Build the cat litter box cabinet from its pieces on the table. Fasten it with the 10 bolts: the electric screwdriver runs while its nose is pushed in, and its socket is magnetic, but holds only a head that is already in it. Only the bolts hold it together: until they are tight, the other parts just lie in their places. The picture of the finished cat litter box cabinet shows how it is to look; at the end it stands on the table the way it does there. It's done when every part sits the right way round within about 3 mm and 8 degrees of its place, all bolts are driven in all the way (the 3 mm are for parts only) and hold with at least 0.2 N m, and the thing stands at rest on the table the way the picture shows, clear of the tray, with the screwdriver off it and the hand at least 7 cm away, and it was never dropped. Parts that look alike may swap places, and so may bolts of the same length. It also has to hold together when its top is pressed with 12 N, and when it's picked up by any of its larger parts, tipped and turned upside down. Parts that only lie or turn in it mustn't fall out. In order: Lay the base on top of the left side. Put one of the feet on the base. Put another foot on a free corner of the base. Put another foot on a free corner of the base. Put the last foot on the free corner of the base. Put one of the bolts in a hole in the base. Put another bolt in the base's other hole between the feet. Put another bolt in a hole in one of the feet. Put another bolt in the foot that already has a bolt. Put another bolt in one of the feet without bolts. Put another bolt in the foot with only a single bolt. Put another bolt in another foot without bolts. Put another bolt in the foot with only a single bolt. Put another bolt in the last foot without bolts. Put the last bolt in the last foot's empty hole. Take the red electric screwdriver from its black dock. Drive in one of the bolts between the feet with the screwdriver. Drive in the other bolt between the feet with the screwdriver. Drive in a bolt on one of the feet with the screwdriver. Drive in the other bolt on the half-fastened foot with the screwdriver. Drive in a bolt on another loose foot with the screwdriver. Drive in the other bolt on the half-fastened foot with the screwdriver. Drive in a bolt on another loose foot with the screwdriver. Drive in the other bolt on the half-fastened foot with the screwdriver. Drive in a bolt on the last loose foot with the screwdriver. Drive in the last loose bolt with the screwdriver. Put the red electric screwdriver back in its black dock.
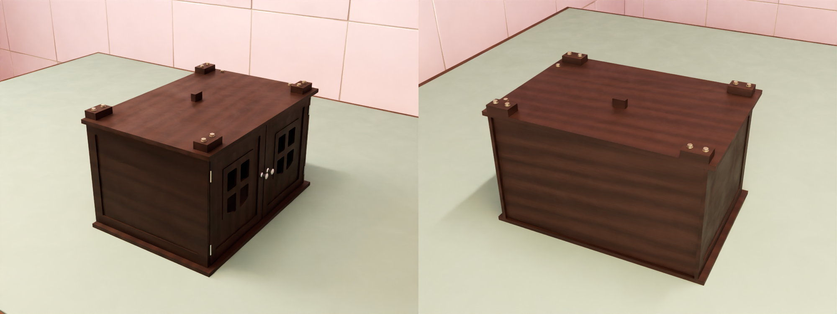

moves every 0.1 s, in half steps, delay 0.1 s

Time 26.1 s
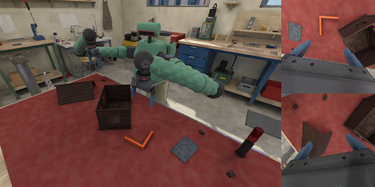C534 R410594492500600500576500435110e345594586 L504602384500600500424500565110e613600416

R499498504 L499496504
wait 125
R501492502 L501492502
R501482502 L501482502e491488496
R501470502 L500468502e491474496
R499458504 L499456504e491462496
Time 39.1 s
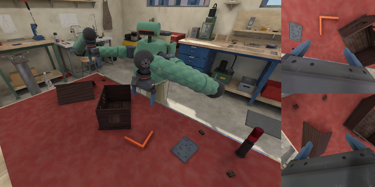C534 R410592492500600500576500435110e345593586 L504600383500600500424500565110e613599416

R499452504 L501450506e491456496
R499444504e502456492 L501442504e490448498
R500434502e502446492 L500434502e489440495
R500428502e502438492 L500426502e489432495
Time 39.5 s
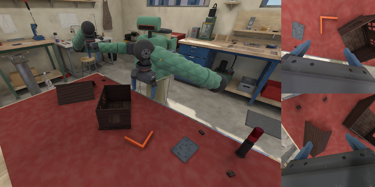C534 R410582492500600500576500435110e345583586 L504589384500600500424500565110e613589416

R501422504e501432494 L499422504e489428495
R501422504e499432494 L499420504e489428495
R499424504e499432494 L499422504e489430493
R499426504e498434491 L500426502e489432493
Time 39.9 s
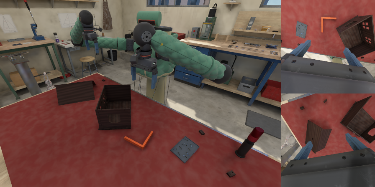C534 R410566492500600500576500435110e346568586 L504574384500600500424500565110e613574417

R499430504e496438491 L500430502e491434494
R501438502e496446491 L499436504e492442492
R501444502e495450488 L499442504e490448491
R501454504e494460490 L501452504e490458489
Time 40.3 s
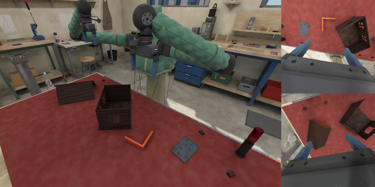C534 R410553492500600500576500435110e346554586 L504560384500600500424500565110e613560417

R499464504e494472490 L501464504e492468490
R499478504 L499478504
hold
L500494502
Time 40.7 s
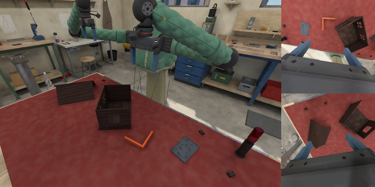C534 R410547492500600500576500435110e346546586 L504555384500600500424500565110e613552417

hold
hold
hold
hold
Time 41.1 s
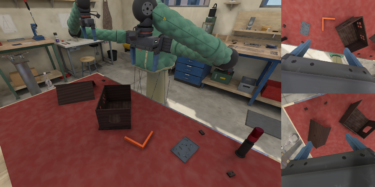C534 R410547492500600500576500435110e346547586 L504554383500600500424500565110e613553417

hold
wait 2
B500505500
B500514500
B500524500
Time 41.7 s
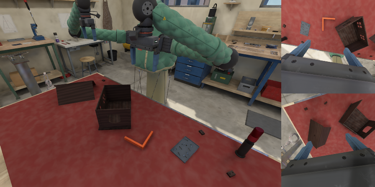C534 R410547492500600500576500435110e346547586 L504554383501600500424501565110e614553417

B500534500
B500543500
B500549500
L504498501 B500551501
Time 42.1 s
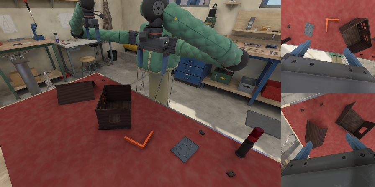C534 R420547483500600500576500435110e357547577 L514554375501600500424501565110e624553408

B500553501
B500551500
B500545500
B500540501
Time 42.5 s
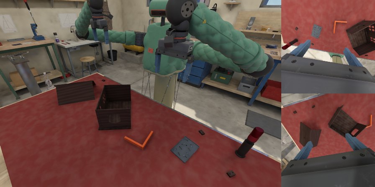C534 R437547469500600500576500435110e373547563 L531555360500600500424500565110e640553394

B500532501
B500521500
B500510500
hold
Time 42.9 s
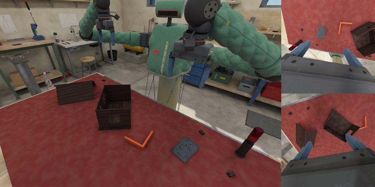C534 R447547460500600500576500435110e383547555 L541555352500600500424500565110e650552385

hold
hold
hold
hold
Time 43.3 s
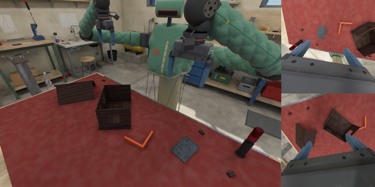C534 R447547461500600500576500435110e383547554 L541554352501600500424501565110e650552385

hold
hold
hold
hold
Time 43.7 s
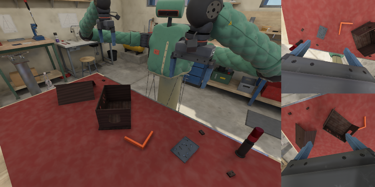C534 R448547460500600500576500435110e383547554 L542555351500600500424500565110e651553385

hold
hold
hold
hold
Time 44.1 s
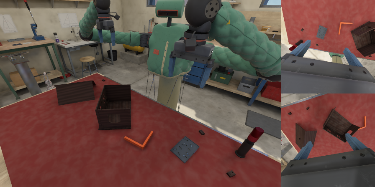C534 R447547460500600500576500435110e383547554 L541554352500600500424500565110e651553385

R497500505500500500460
R480512514496502499460e493490531
R462524522492506498460e485474572
R441536533491510496460e483466607
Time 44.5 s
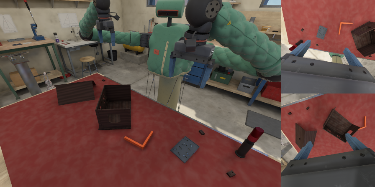C534 R446548460500600499576500435109e383546557 L541554351500600500424500565110e650552385

R429548539489510495460e483488613
R421554539487510495464
R421556537485512494500
R424556535487512495500e487552587
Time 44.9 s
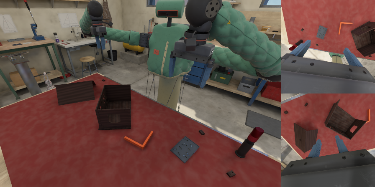C534 R432558467502600491571492430036e379543580 L541554352500600500424500565110e650553385

R423554537487512495500
R427550538487510495500
R427550538487510493500
R425550538489510493500
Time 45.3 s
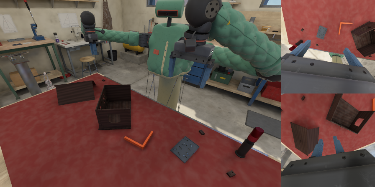C534 R417570475505598482564483426034e378553600 L541554352500600500424500565110e651553385

R425552538489510493500
R423554539487512493500
R425554540487512493500
R423554539487510493500
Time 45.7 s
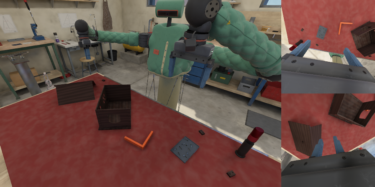C534 R401581483509596473557473423034e380562619 L541554352500600500424500565110e651553385

R423552537489510493500
R423554539487512493500
R425552538487512493500
R425552540487510493500
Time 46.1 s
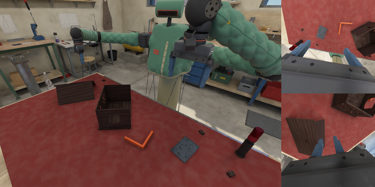C534 R384593491511593464550463421034e384567635 L541554352500600500424500565110e651553385

R425552538490510491500
R425554538490510491500
R423554537488510491500
R423554537488510491500
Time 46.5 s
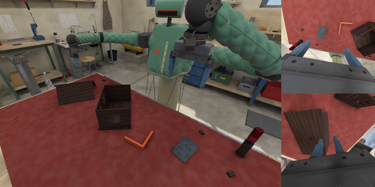C534 R368604499514589456541454421034e389571646 L541554352500600500424500565110e650553385

R424552535488510491500
R426550534490510491500e505504512
R425552538490510491500
R434550534490510491500
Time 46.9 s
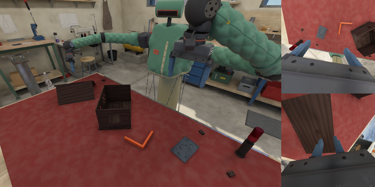C534 R352617506517583447532445423034e392572653 L541554352501600500424501565110e650553385

R442556527490508491500
R467550511493506494500
R495542495
R508524492
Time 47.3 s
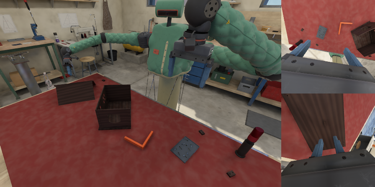C534 R340628512519578441524438425034e393574654 L541554352501600500424501565110e651553385

hold
R504496501
hold
hold
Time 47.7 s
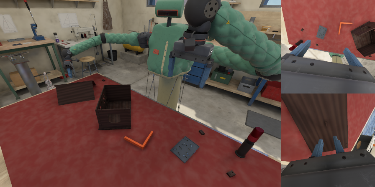C534 R341632511518579441524438425034e393574654 L541554352501600500424501565110e651553385

hold
hold
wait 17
R502496500498500500490
R514506495
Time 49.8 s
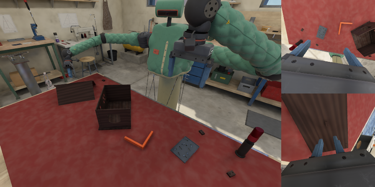C534 R341632511518578441524438425034e393574654 L541554352501600500424501565110e650553385

R529518491500500500500
R541528485
R547534483
R546538480
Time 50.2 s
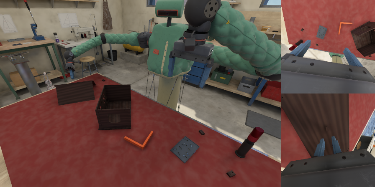C534 R346636508518578441524438425024e393575654 L541554352501600500424501565110e651553385

R541536477
R527530480500502500500
R518524484
R509512490
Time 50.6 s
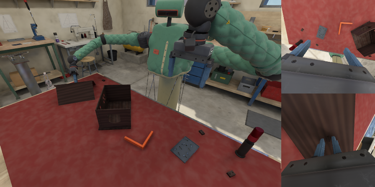C534 R353644504518578441523438425024e392577652 L541554352501600500424501565110e650553385

R505502495
hold
R502496500500500500476
hold
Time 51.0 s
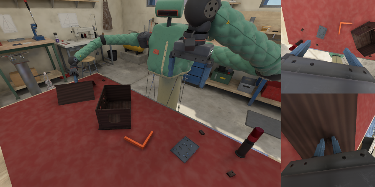C534 R354645503518578440523438425024e392578651 L541554352501600500424501565110e650553385

hold
hold
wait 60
R501496502 L501500502500502500500
R501478502 L491508504504512501500e485496494
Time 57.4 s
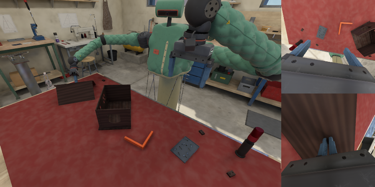C534 R354645503518578440523438425007e392578651 L541554352501600500424500565110e650553385

R502456500502500500500 L478520507506526499500e479488493
R504426499501498502500 L473526510508534500500e475482494
R509408496499496504500e496488493 L471530509510538500500e473482493
R516402492501492506500 L473526508510536500500e471482493
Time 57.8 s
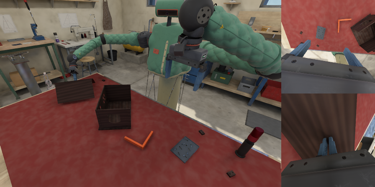C534 R354638503518579442524439425007e392576652 L536558353501600504435498576110e649550385

R524402487504486511500 L471524508510536502500e469480493
R531414481505482515500e485490470 L473530508510536502500
R539416476505482515500 L471526509510536502500
R546418470505482514500 L469528509509536504500
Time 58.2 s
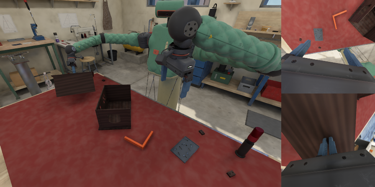C534 R358620500517582445535443426007e391573650 L530564355503599511457492590110e645547384

R551422469507482514500 L471528508509536504500
R554424466507482514500 L471528509511536505500
R555426466505482514500 L471528509511534507500e460510486
R554426466505482514500 L470528507511534507500
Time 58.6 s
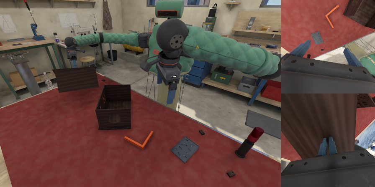C534 R368604493515586451550451429007e388571643 L523571356504598517483484597110e638550382

R554424466505482514500 L470528507511536507500
R553426467505480512500 L469530509511536507500
R551424467505480512500 L471526508510534509500
R555424468505480512500 L469526509510536509500
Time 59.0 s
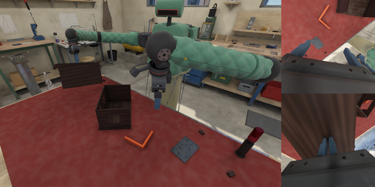C534 R378589486513589457564459434007e384567633 L516577358505597524509476597110e632553380

R555426468505482512500 L471528508510534509500
R557428468505482512500 L471526508510534509500e455516491
R560432465507480512500 L471526508510534511500
R566440458508480510500 L471524509510534511500
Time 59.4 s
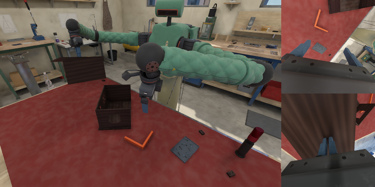C534 R389575479511592463575468442007e380562620 L509583359506595530534470589110e625556378

R570452455506480510500e489472407 L471526509512534511500
R573466454506480510500 L471528509512534511500
R575474452506480510500 L471526511511534513500e456510496
R578486451508480508500e499482401 L471526511511532513500e456498496
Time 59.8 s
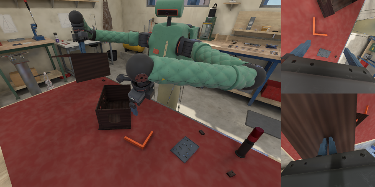C534 R403565469509595470585477453007e378556603 L502589361507593537558466574110e619560377

R580490449508478508500 L469524509511532513500
R578490451506480510500 L469522509511532515500
R577498453506480508500 L471528509513532515500e450526496
R576494450506480508500e512484398 L471526509513532515500
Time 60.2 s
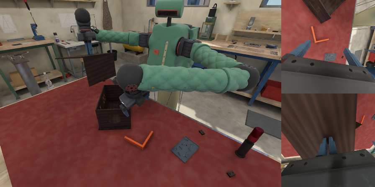C534 R419564458507597477593485465007e378552584 L495595363508590543577467555110e612561377

R576494448508480508500 L469524509511532515500e445526497
R578496451508480508500 L467524511511530515500
R577500453509478506500e526490401 L469530511513530515500
R577496453507478506500 L467522511512530517500e446530501
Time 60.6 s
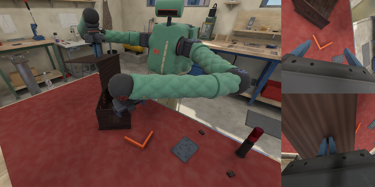C534 R435564446504599484597492479007e381548564 L489602365509587549590472533110e605566376

R577498453507480506500 L469526511512530519500
R575504452507480506500 L468524515512530519500
R572516456509480504500 L470528515512530517500
R560534465509480504500 L469524519512530519500
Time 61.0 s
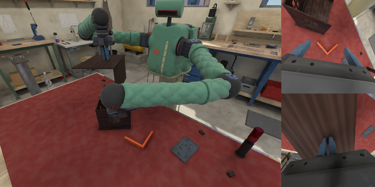C534 R451565435502600490600497494007e386544545 L482607367510583555598482509110e597572377

R541548477507482504500 L472524522512528519500e453516505
R523548489503488503500 L476522533512526517500e460502503
R511536498 L478516540510522517500
R503520505 L492510543506514510500
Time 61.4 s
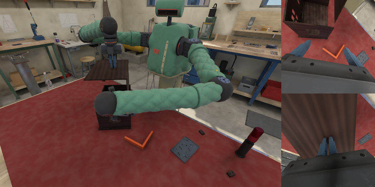C534 R460574429501600496600500506007e391546534 L476613371511579561599496487110e591574377

L500498541e491508502
L504498528
hold
hold
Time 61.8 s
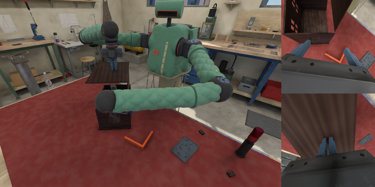C534 R461577429501600496600500506007e391549533 L475615379512578562598501481110e592575377

hold
hold
hold
hold
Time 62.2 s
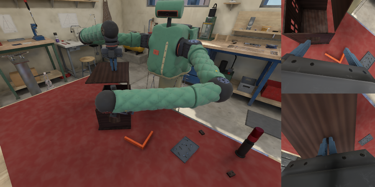C534 R461578429501600496600500506007e391549533 L475615378512578562598500481110e592576377

hold
R499496504
hold
hold
L501496504
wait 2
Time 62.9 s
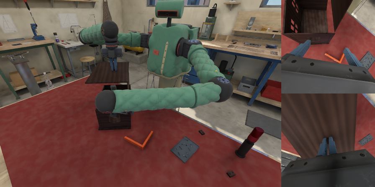C534 R461578429501600496600500506007e391549533 L475615379512578562598500481110e592576377

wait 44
R501496502
R503504503502500500500
R503508503501500502500
R503506503
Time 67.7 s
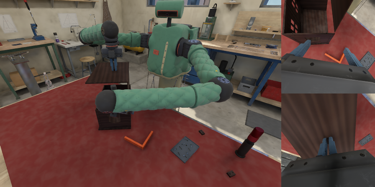C534 R461578429501600497600500506007e391549533 L475615379512578562598500481110e592576377

hold
hold
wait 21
R499496504
R499500506
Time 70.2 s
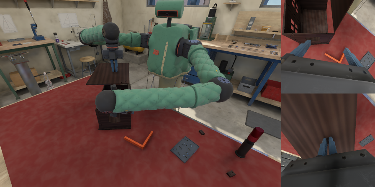C534 R461580429500600497600501506007e391550532 L475615379512578562598500481110e592576377

R497504505
R497504505
R499504506e500506498
R500500510
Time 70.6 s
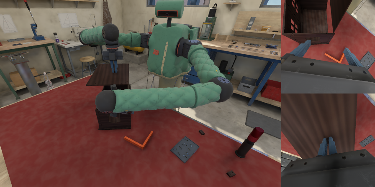C534 R461581429500600497600500506007e391550533 L475615379512578562598500481110e592576377

R500496510
R502494511
hold
R504496507
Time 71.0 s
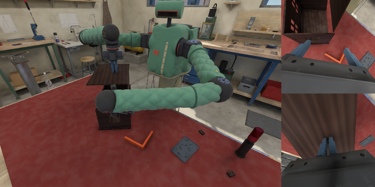C534 R461582430500600496600501506008e390550534 L475615379512578562598500481110e592576377

R504496507
R505496505
R505494505
R505494505
